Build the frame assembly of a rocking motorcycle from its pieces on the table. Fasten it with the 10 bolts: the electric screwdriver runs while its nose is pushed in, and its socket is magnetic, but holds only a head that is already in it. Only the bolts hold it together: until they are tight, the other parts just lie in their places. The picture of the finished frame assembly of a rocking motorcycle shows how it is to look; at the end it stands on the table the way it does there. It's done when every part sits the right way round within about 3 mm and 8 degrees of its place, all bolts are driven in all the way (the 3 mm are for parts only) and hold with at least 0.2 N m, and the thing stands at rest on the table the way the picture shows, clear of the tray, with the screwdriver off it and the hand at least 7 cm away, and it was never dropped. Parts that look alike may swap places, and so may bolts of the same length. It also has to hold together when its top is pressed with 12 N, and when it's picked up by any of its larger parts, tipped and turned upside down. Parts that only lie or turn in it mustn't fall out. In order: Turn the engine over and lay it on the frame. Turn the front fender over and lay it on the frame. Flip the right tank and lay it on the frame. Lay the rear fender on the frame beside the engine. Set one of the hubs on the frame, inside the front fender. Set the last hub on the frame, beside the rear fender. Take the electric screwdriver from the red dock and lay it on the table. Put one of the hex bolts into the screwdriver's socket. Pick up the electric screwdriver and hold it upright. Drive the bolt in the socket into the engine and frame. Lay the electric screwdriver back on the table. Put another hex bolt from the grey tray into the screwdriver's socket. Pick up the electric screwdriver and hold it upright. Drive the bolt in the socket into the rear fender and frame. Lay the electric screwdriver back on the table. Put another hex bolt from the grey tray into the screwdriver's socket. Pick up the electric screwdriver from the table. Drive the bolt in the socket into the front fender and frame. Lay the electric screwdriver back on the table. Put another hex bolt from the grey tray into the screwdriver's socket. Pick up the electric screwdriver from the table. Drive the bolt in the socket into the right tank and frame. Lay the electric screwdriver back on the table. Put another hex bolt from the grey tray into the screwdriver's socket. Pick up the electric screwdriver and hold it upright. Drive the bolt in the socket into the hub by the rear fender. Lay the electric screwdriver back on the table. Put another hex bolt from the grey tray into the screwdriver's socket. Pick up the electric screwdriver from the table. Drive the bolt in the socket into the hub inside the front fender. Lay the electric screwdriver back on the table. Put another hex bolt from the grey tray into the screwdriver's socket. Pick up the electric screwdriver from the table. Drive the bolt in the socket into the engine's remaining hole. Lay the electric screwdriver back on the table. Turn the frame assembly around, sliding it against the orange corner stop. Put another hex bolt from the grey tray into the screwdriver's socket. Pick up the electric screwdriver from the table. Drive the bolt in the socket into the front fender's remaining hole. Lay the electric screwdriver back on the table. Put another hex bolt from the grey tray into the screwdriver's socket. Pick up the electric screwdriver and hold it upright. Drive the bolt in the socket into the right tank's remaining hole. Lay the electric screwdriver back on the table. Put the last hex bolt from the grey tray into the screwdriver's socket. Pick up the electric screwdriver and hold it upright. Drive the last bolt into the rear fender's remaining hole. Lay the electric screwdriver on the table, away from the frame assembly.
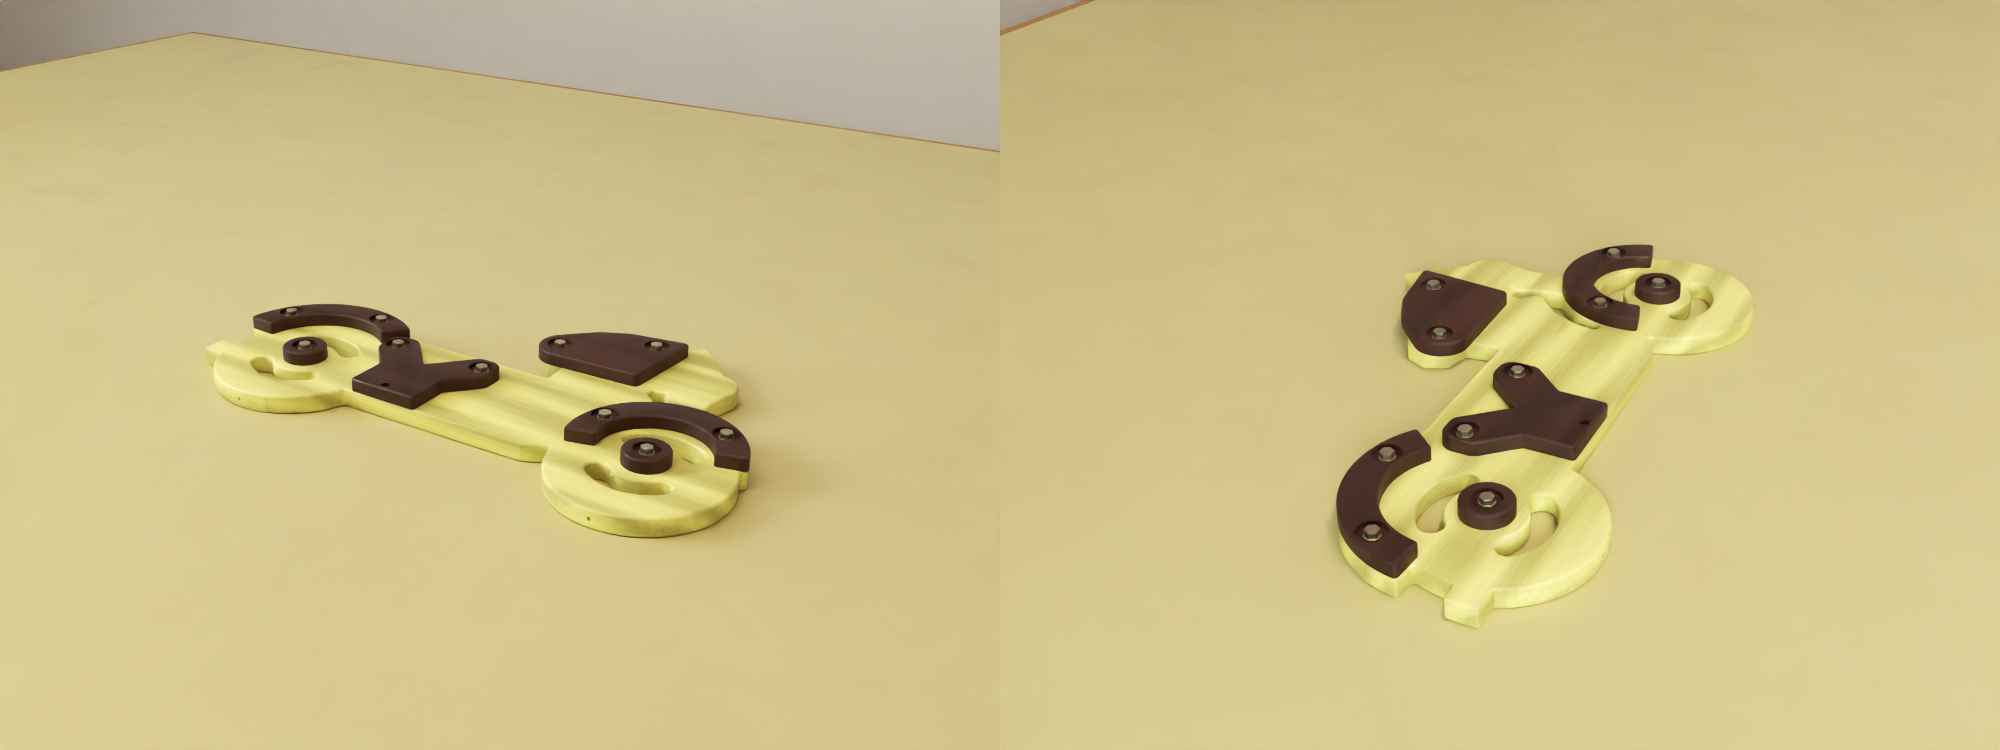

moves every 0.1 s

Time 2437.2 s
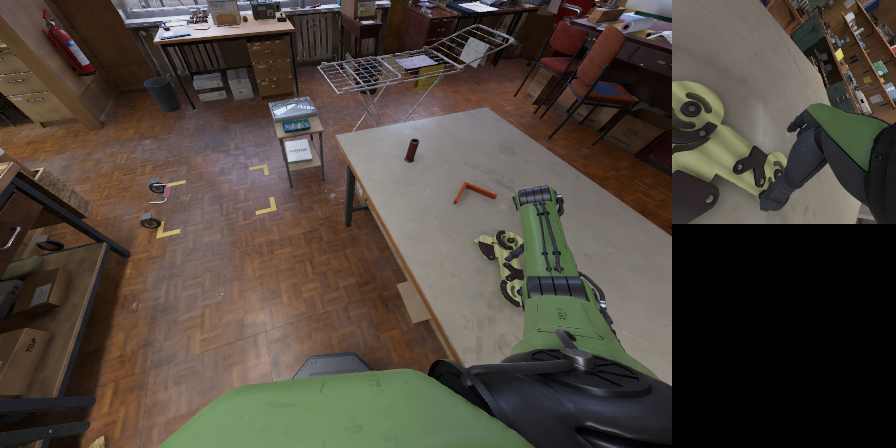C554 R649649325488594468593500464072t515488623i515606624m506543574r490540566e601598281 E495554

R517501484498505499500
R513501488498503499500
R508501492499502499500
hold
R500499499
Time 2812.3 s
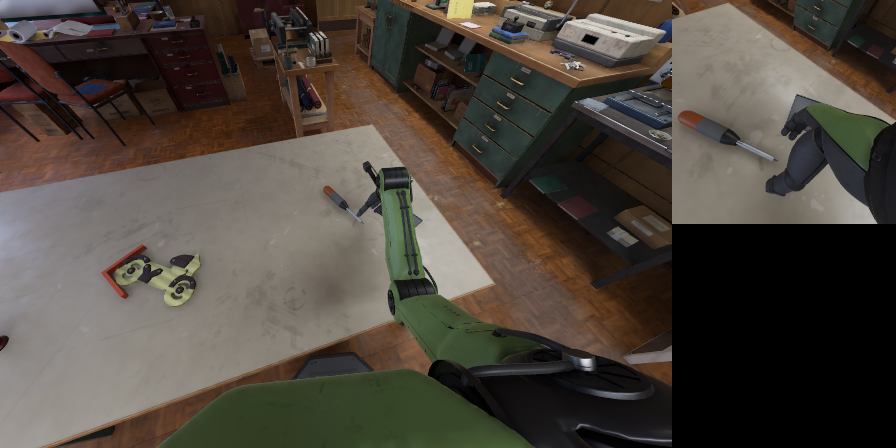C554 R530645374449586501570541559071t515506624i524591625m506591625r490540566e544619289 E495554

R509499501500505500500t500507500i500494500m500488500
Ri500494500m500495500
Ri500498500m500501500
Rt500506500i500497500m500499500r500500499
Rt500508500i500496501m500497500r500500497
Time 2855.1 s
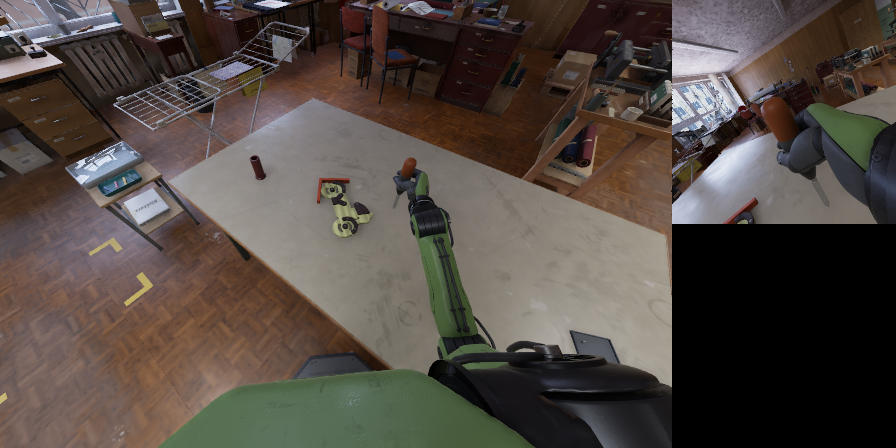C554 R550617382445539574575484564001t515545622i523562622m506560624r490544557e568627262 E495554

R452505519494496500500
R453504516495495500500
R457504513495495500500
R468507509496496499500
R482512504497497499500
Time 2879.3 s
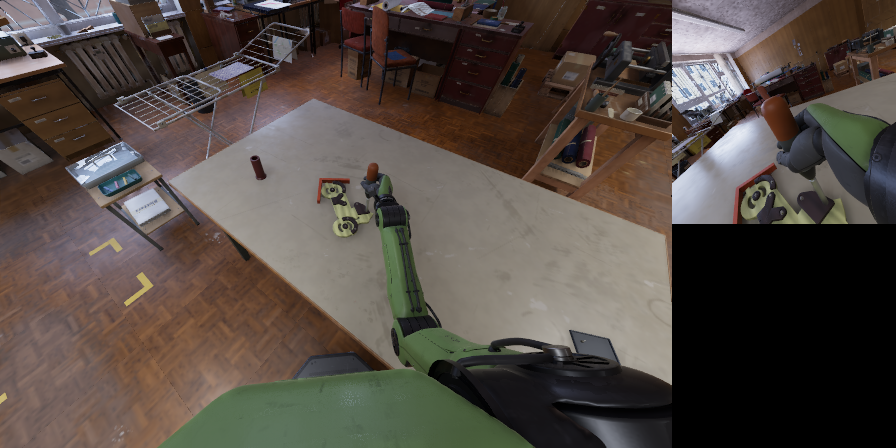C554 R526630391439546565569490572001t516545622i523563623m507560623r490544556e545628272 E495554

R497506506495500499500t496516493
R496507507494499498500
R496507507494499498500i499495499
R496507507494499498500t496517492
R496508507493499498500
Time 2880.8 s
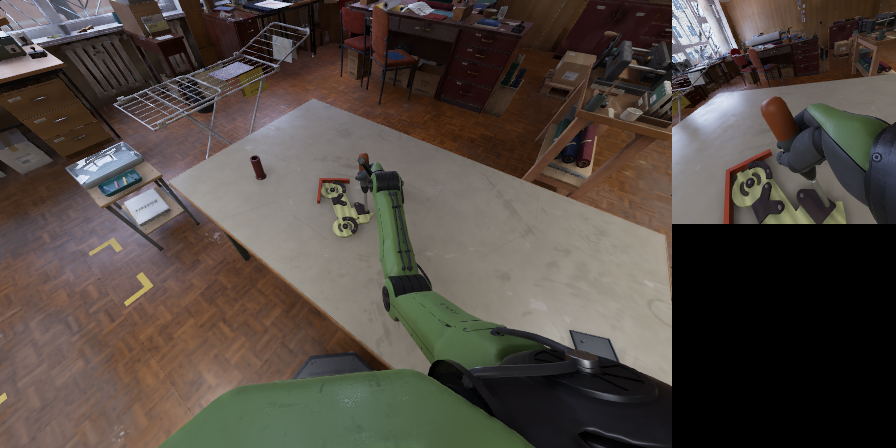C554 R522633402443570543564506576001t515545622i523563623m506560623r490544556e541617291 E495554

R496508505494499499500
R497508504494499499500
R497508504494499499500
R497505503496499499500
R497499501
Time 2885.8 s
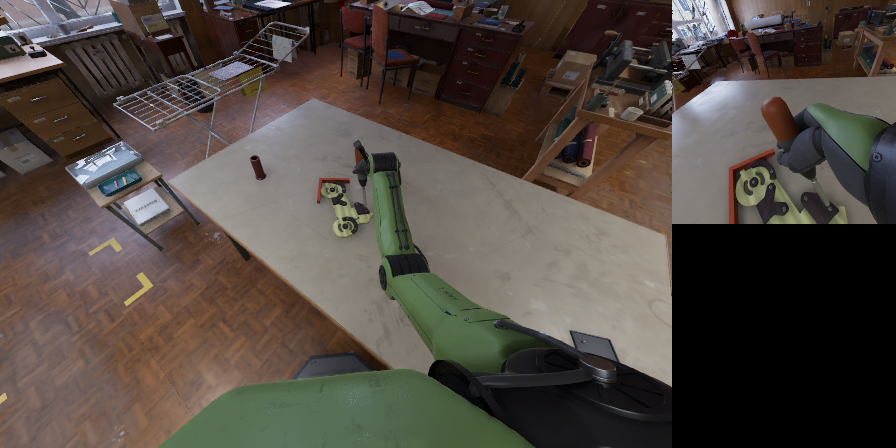C554 R520630406443575534562512577001t515545622i523563623m506560624r490544557e539610299 E495554

hold
Rt498516493
hold
hold
hold
hold
hold
hold
hold
hold
hold
hold
hold
hold
hold
hold
hold
hold
hold
Ri499494498
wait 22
Ri500495499
hold
hold
hold
hold
hold
hold
hold
hold
hold
Rt499517493
hold
hold
Rm499491495
hold
hold
hold
hold
hold
hold
hold
Rt499517492
hold
hold
hold
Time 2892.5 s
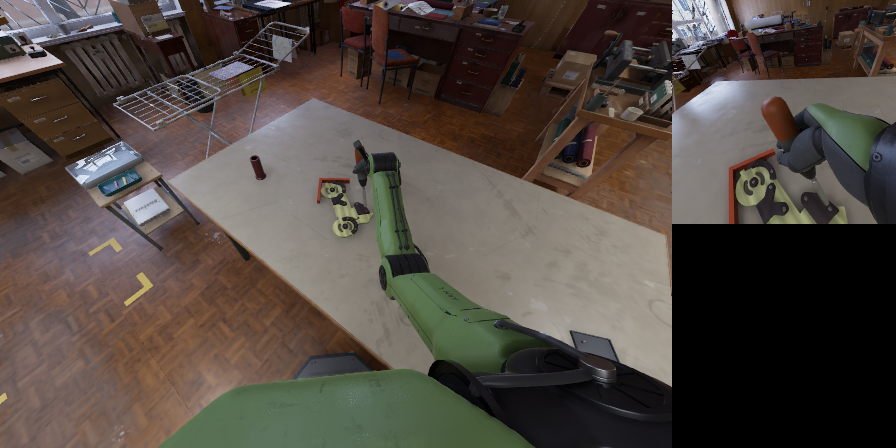C554 R520630406443575534562512577001t515545622i523563623m506560623r490544557e539610299 E495554

hold
hold
hold
hold
hold
hold
hold
hold
Rt499516493
hold
hold
hold
hold
hold
hold
hold
hold
hold
hold
hold
hold
hold
hold
hold
hold
hold
hold
hold
hold
hold
Ri499494499
hold
hold
hold
hold
hold
hold
hold
Ri499493498
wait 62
Ri499493498
hold
hold
hold
hold
hold
hold
hold
hold
hold
hold
hold
hold
hold
hold
hold
hold
hold
hold
hold
hold
hold
hold
hold
hold
hold
hold
hold
hold
hold
hold
hold
hold
hold
hold
hold
hold
hold
hold
hold
hold
hold
hold
R502497499
R509491498501501499500
R518485496501503498500
R531486492499505497500
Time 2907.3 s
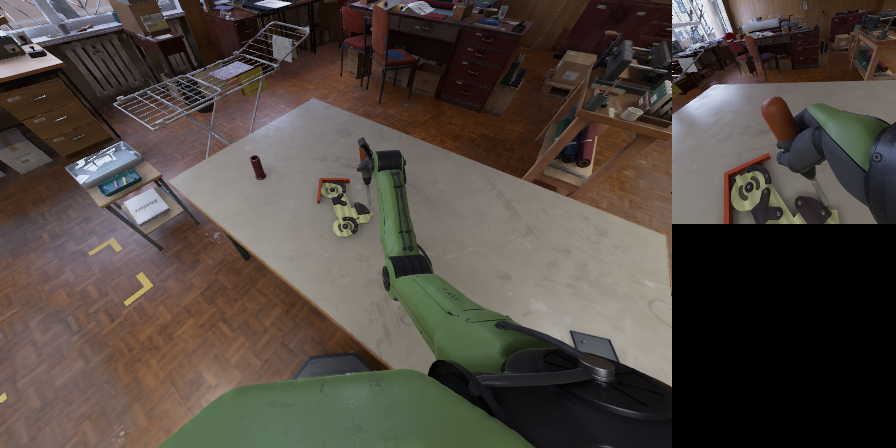C554 R525626405445575536565510576001t515545622i523562622m506560623r490544557e541611298 E495554

R541492489496506495500
R547500486493507494500
R549505485492508494500
R549507483491509494500
R548507481490509494500
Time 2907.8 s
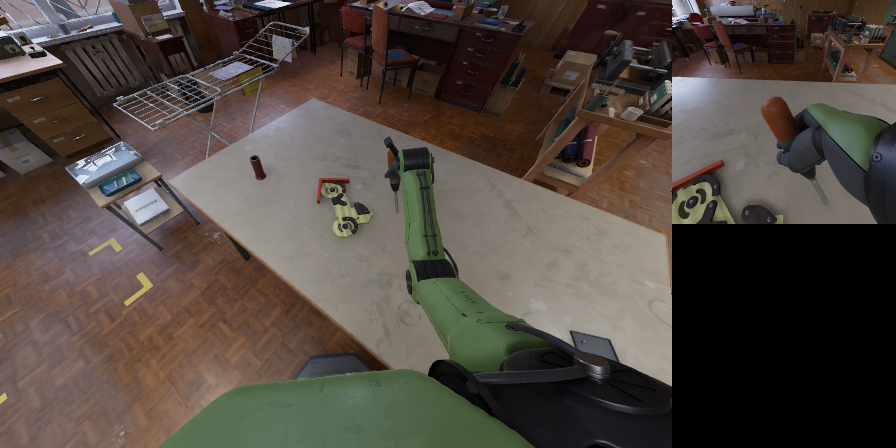C554 R549628397457584533575513564001t515545622i523562622m506560623r490544557e553612296 E495554

R547507480489509494500
R547509479488509494500
R546511478487509495500
R546513477487510495500
R545513476487510496500
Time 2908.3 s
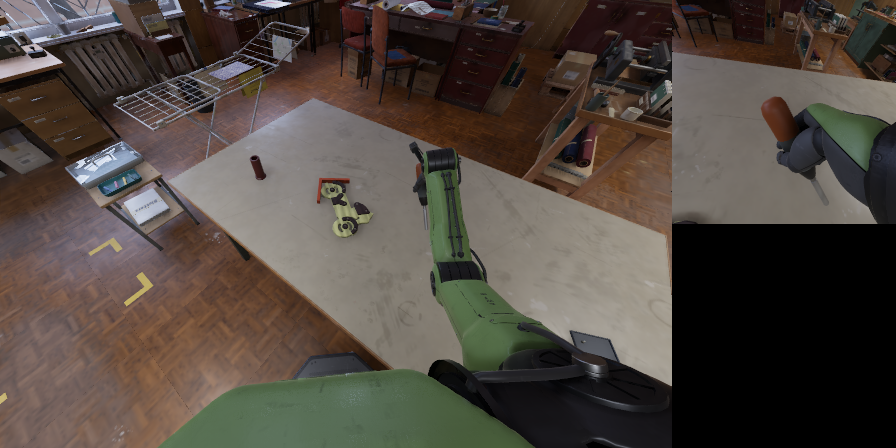C554 R573635386470593519586518547001t515545622i523562622m506560623r490544557e566611295 E495554

R545513475486511496500
R544512474486511496500
R544512473486512497500
R544511472487512497500
R544510471488512497500
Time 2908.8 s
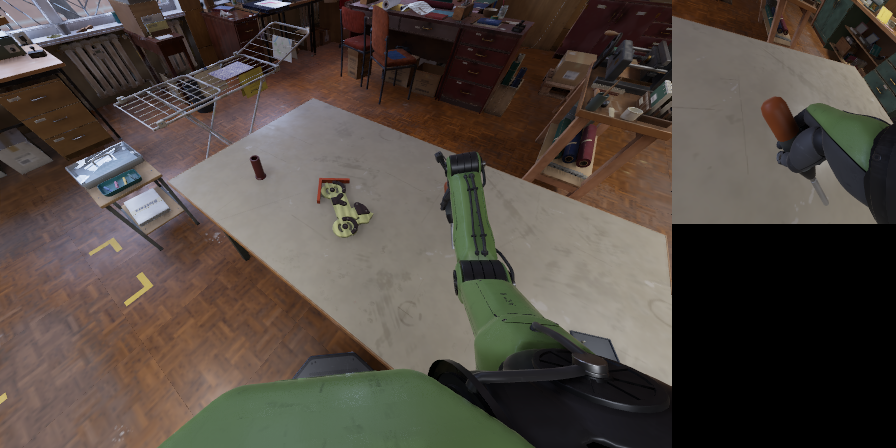C554 R596642373477597502595522523001t515545622i523562622m506560623r490544557e576607294 E495554

R543509470488512496500
R542508469489512496500
R542507469490512496500
R542507467490512496500
R541507467491511496500
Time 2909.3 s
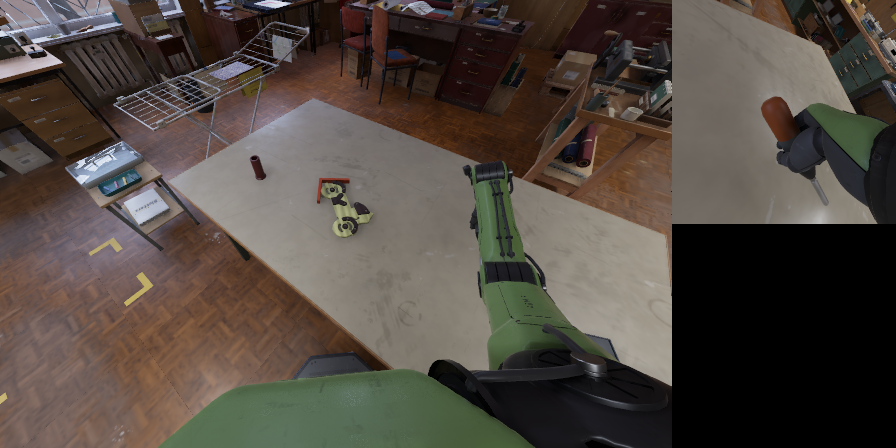C554 R618647357482598488598518498001t515545622i523562622m506560623r490544557e586603291 E495554

R540507466491511495500
R540507465492511495500
R539506464493510494500
R539506463493510494500
R538505463493510494500
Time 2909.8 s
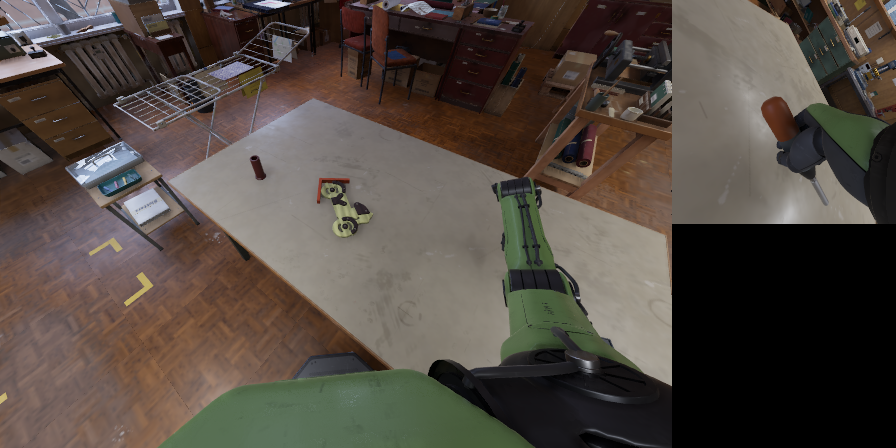C554 R639651339487597478597508477001t515545622i523562622m506560623r490544557e595600286 E495554

R537506463494509494500
R534509464495507494500
R529516469497504494500
R521521476499501496500
R511521486
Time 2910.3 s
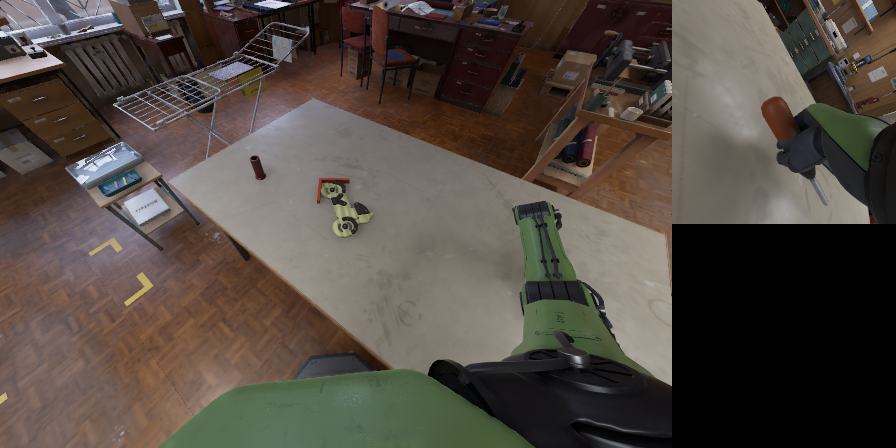C554 R655660324493596473595498469001t515545622i523562622m506560623r490544557e601599280 E495554

R504516495501500499500
R500508499
hold
hold
R499498500500500500500
Rt498516493
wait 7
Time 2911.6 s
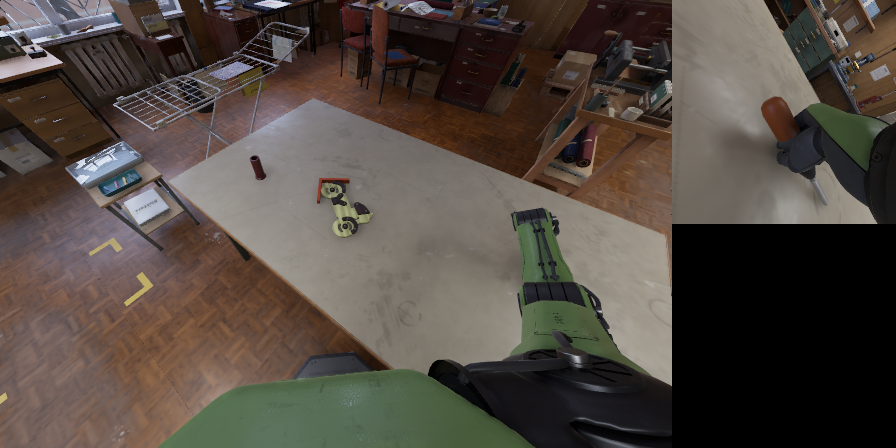C554 R655664324493596474595499469001t515545622i523562622m506560623r490544557e600600279 E495554

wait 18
R500500500t499515493i499494498m499492495
Rt499507497i500497499m500496498
R500499500t500499500i500501500m500501500r500500501
Rt500498500i500502500m500502500r500500501
Ri500502501m500502500
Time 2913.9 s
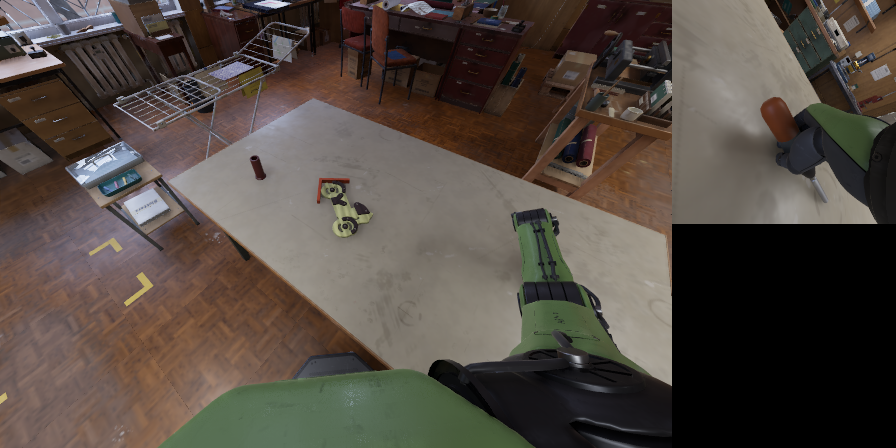C554 R655664324493596475595499469006t516542623i523564622m507563624r490544557e600600280 E495554

Ri500501500
Rt499500500i500501500m500500499r500500499
Rt500498500i500502500m500501499
hold
hold
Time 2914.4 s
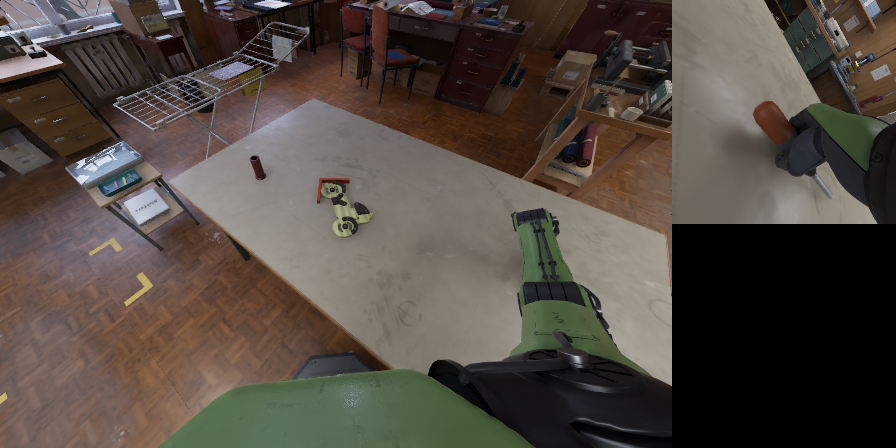C554 R655664324493596475595499469012t516539623i523566623m507566624r490544556e600600280 E495554

Ri500499500m499498498
Rt499489500i500504501m499502499r500498504
Rt499485500i500507502m499503500r500499505
Rt499484501i500508503m499504501r500497507
Rt499486500i500511502m500505501r500498506
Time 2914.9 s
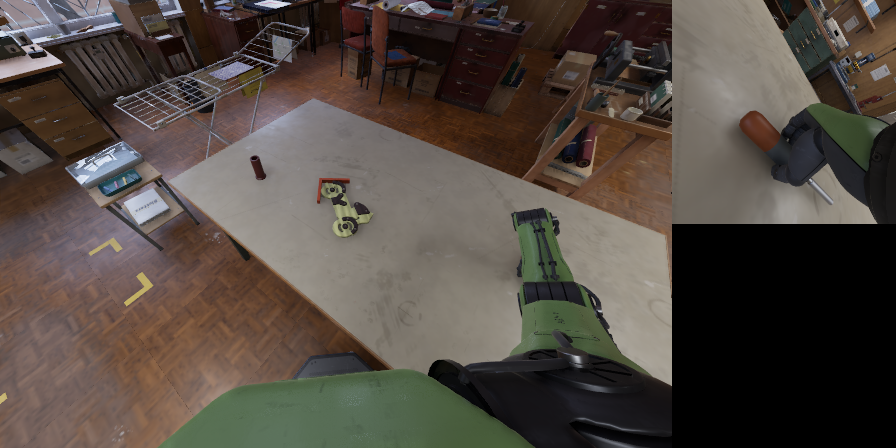C554 R656663324493596475595499469035t515522624i523573625m506571625r490541563e600600280 E495554

Rt499491500i500510501m500505500
Rt500496501i500511500
Rt501495501i500515499m500507501r500500501
Rt501497501i500514499
Ri500505499
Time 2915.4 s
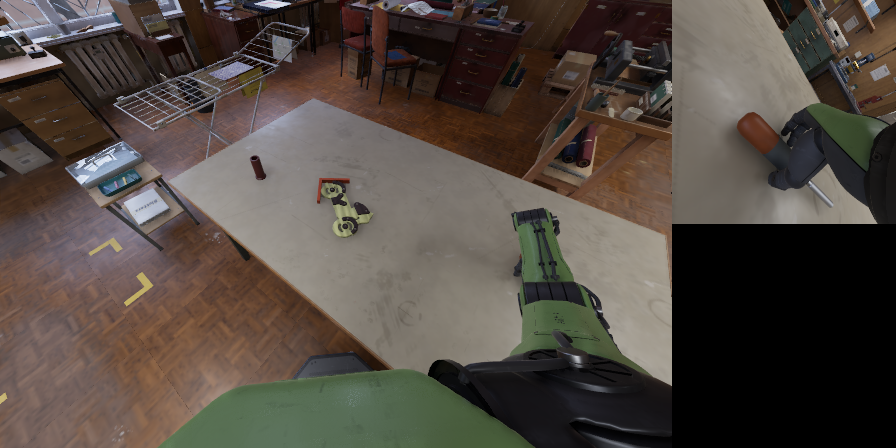C554 R655664324493596474595499469058t515513625i523593625m506580626r490540566e600600280 E495554

Ri500494500
R500495501i500489501
R500488501499500499500i500490501
R500480501498501499500
R500475500497502499500
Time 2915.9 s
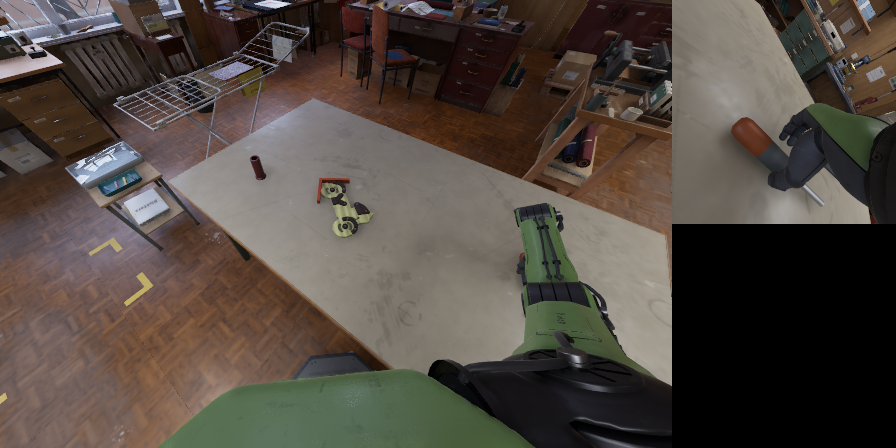C554 R655658324494596473595497468053t515513625i523581626m506580626r490540566e601599279 E495554

R500474500497502500500
R500477500498503500500
R500484500
R499493500499501500500
R499499499
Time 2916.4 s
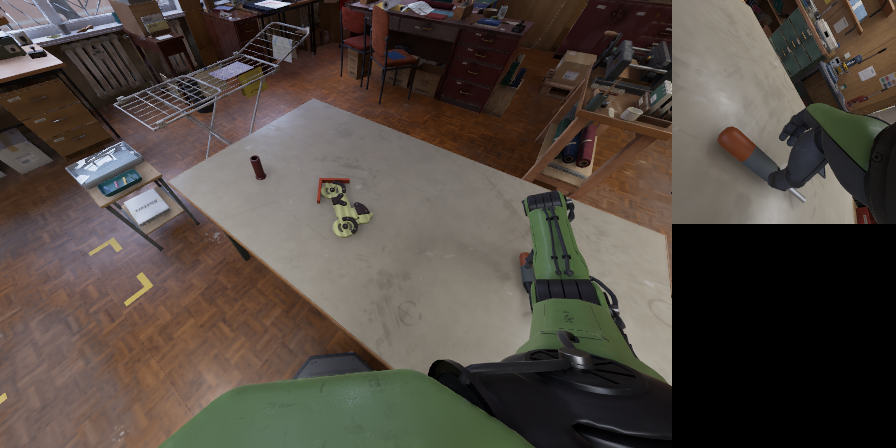C554 R655650324493595470594496465053t515513625i523581626m506580626r490540566e603597280 E495554

hold
R500500500
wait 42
Rt500499500i500502500m500497499
Rt500492501i498510501m499483491
Rt500483500i495518500m499470475
Rt500479499i494517499m500469459
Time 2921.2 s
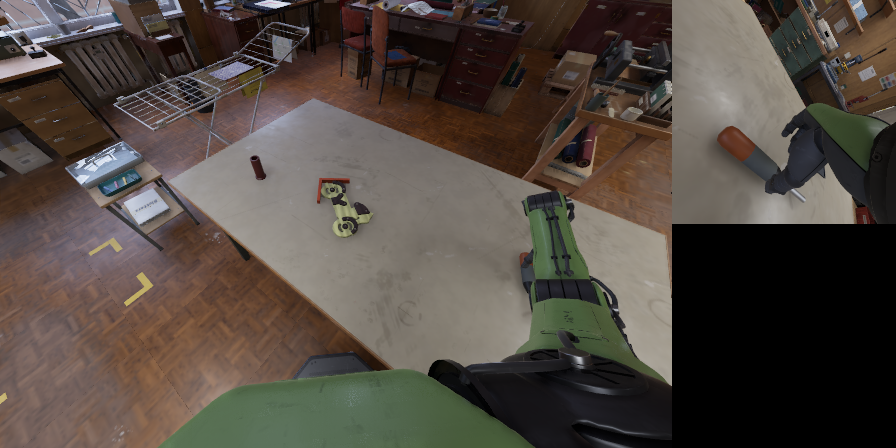C554 R655650324493595470594496465059t515501625i520595627m504555608r490540566e603597280 E495554

Rt500483497i494514497m502481464
hold
Rt500496499m500498492
Rm500500495
Rm500501496
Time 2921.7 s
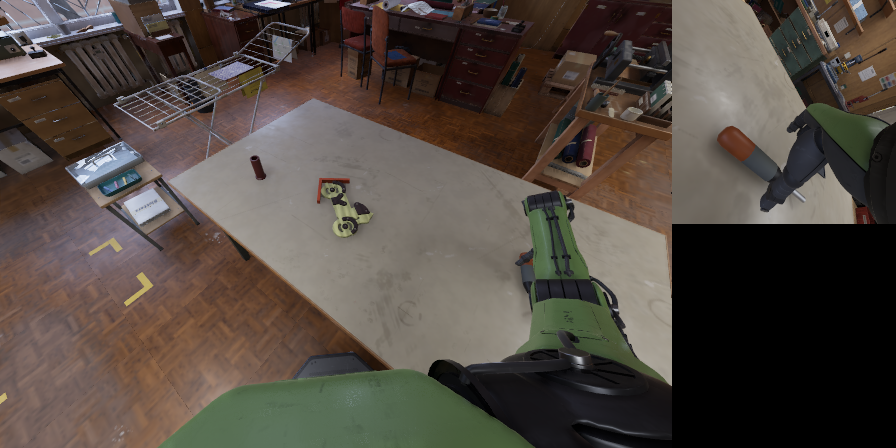C554 R655650324493595470594496465072t515487623i515605624m506543576r490540566e603597280 E495554

Rm500501497
hold
hold
R502500498500501500500 B500500492
R508501492499503500500 B500500478
R518501483498505499500 B500500460
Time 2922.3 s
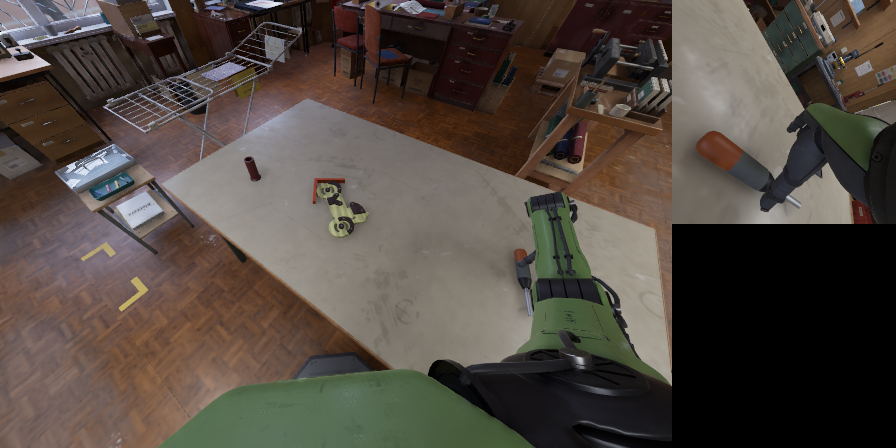C554 R658650321492595469593495463072t515488623i515605624m506544574r490540566e603596281 E495554

R526502475497507499500 B500500446
R529503471497508500500 B500500435
R524503474498507500500 B500500430
R517501481499505500500 B500500429
R509500489 B500500432
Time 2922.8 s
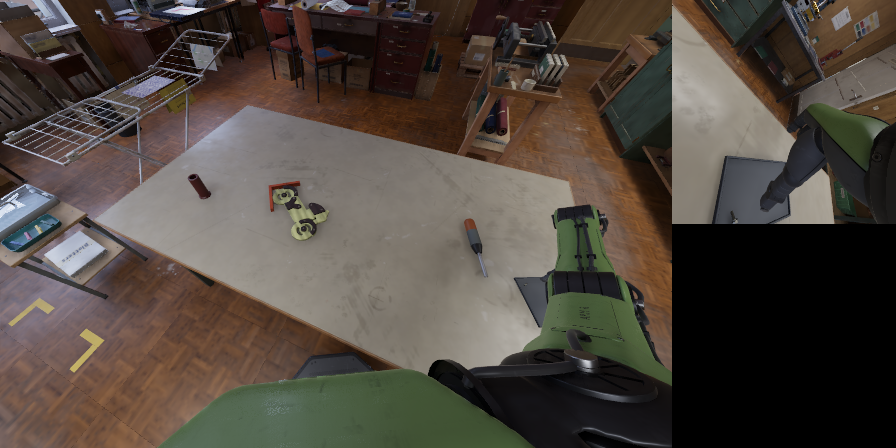C554 R669651309489594467588494453072t515488623i515605624m506544574r490540566e605591283 E495554

R500499499 B500500440
R491499509500497499500 B500500452
R482498519501495499500 B500500467
R475497526502493500500 B500500484
R471496529503492500500
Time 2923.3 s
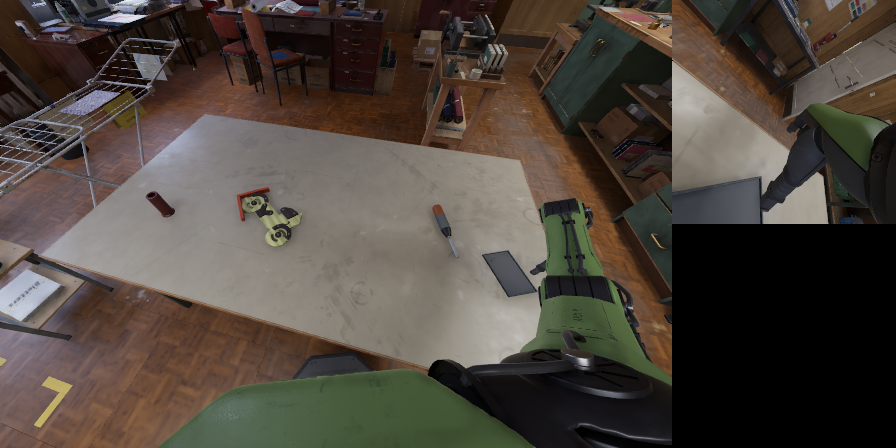C554 R662650318492594468591494459072t515488623i515605624m506544574r490540566e605594280 E495554

R473497526503493501500
R481498517502495501500
R492499508
R497500503
hold
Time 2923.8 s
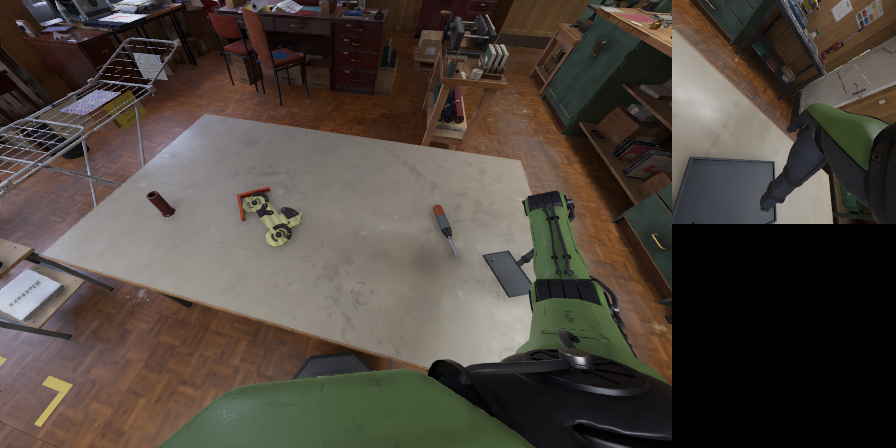C554 R655650324493595470594496465072t515488623i515605624m506544574r490540566e603597280 E495554

R499500501500500500500
hold
hold
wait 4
R498501502501499499500t500506501i500494501
R495503506503497498500t500512501i500489501
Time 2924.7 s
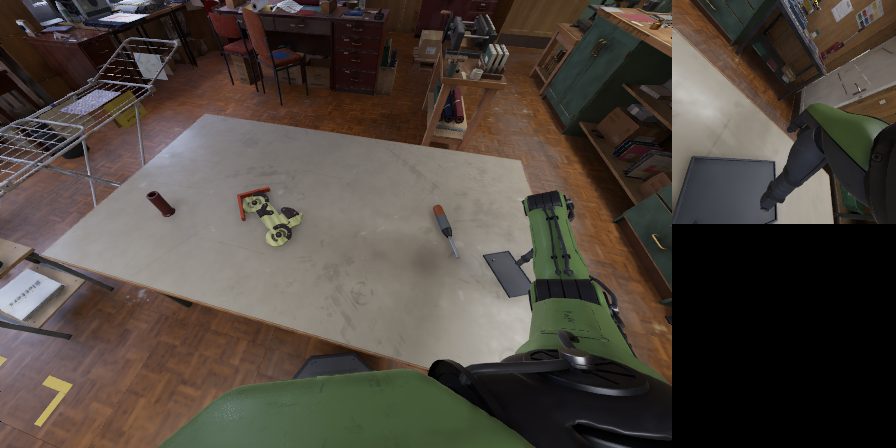C554 R655650324493595471594496465070t515489623i515604624m506544574r490540566e603597280 E495554

R490506511505495497500t500513501i500488501
R485509515508493495500t500511498i500487493
R479511518510491495500t500511492i500487487
R474511518511490496500t501513483i501488483
R471510517512489497500t501510485i501490489
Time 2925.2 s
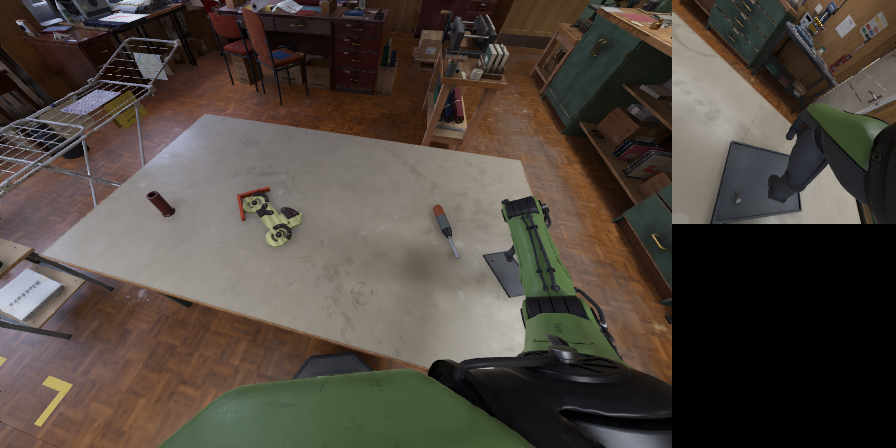C554 R647655332503599485597493478036t516511617i516580612m506544574r490540566e601604273 E495554

R470510515512490498500t500511490i501490495
R473510512510492500500t500510496i501490499
R482513508507495501500t501510499i502488500
R491513504504497501500t501509499i501489500
R496509502t501506500i500495500
